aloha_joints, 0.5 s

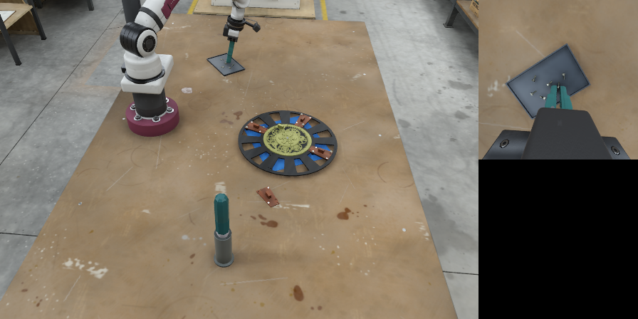R joints -59 55 81 -4 58 -144, 206 408 776, -18 0 -98, 1 100 0, 6. Camera 385 -996 1563, -7 72 -69, 100 10 0
[-1.021, 0.964, 1.413, -0.066, 1.018, -2.520, 0.08]

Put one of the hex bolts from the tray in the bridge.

[-1.021, 0.928, 1.400, -0.167, 1.123, -2.457, 0.00]
